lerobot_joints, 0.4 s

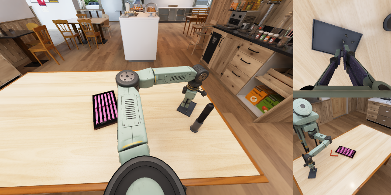R joints -16 99 91 97 82 88 33, 672 -285 47, 1 0 -100, -92 40 -1, 6. Torso joints 587. Base. Head -2 45. Camera 237 -3 558, 71 -2 -71, -4 -100 0
{"j1.pos": -16.0, "j2.pos": 99.1, "j3.pos": 91.2, "j4.pos": 97.0, "j5.pos": 81.6, "j6.pos": 87.6, "j7.pos": 33.0, "grip.pos": 5, "t1.pos": 586.6, "forward.pos": 0.0, "left.pos": 0.0, "turn_left.pos": 0.0, "pan.pos": -2.0, "tilt.pos": 45.1}

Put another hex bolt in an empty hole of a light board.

{"j1.pos": -30.7, "j2.pos": 101.0, "j3.pos": 87.7, "j4.pos": 109.5, "j5.pos": 78.8, "j6.pos": 88.7, "j7.pos": 26.8, "grip.pos": 3, "t1.pos": 587.0, "forward.pos": 0.0, "left.pos": 0.0, "turn_left.pos": 0.0, "pan.pos": -2.0, "tilt.pos": 45.1}
